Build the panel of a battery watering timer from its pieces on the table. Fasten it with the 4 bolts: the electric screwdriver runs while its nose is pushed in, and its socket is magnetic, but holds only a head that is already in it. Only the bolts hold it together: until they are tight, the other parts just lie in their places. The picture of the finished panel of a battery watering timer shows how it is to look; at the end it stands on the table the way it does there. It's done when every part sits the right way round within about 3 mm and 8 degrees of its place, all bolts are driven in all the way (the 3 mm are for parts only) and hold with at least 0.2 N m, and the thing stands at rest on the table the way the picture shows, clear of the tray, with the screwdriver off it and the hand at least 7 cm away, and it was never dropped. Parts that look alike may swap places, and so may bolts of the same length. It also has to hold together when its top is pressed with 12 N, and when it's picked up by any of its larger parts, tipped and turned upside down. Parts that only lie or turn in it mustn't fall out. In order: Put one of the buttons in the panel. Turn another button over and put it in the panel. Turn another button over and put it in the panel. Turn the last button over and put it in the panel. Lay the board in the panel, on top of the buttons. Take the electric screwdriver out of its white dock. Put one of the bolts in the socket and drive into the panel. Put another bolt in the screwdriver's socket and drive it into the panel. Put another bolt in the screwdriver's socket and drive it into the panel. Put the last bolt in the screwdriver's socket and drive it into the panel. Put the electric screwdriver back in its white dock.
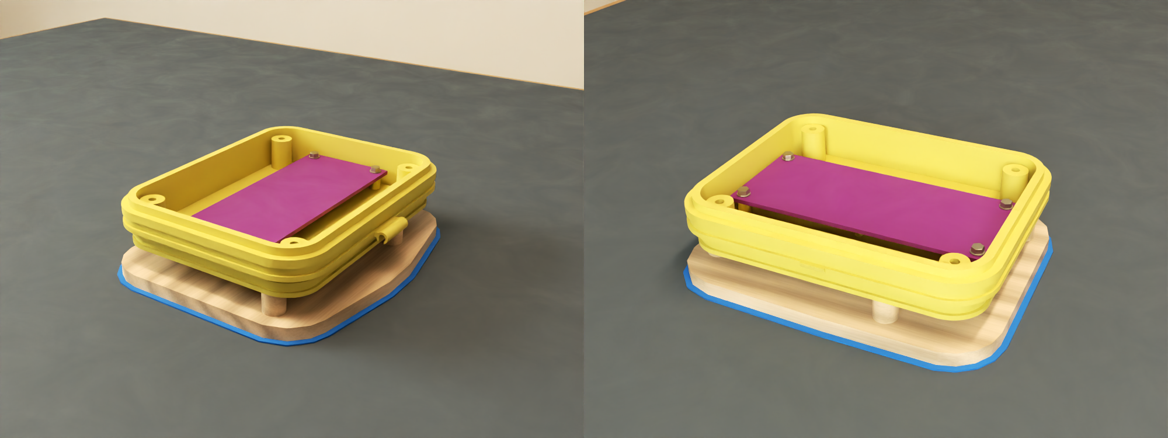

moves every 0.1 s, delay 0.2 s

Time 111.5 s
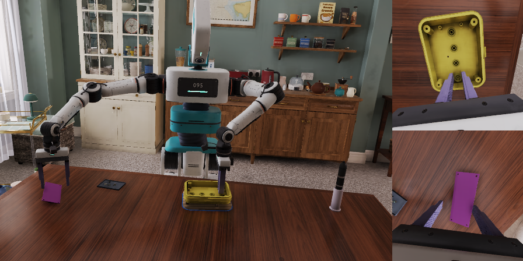C517 R354674571502600500406502467092e377576634 L542670570507600504495496600025e592561600

R500506500 L499508500500499500505
R500506500
R500505500
R500505500 L500500500
hold
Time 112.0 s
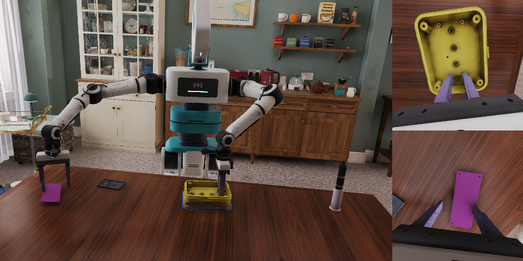C517 R355677571502600500406502467092e378577634 L542674570507600504494496600030e591564600

R500500500
R498498499
R495498498
R493499497
R493500498
